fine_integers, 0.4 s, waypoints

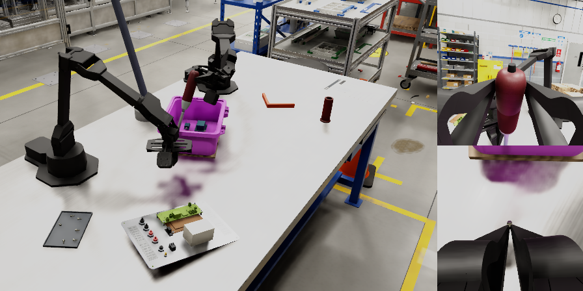R 372 -269 42, -10 26 -96, 86 52 5, 2. L 358 -133 314, -9 -98 17, -100 10 2, 35. Camera 1161 -1195 852, -47 72 -52, 83 56 3
37217,-26928,4222,-14234,-25398,-2653,177,35783,-13341,31385,10323,-11102,11931,3498

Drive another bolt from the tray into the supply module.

35682,-25552,6722,-15587,-20170,-5996,0,35899,-14229,31185,10317,-11119,11953,2490
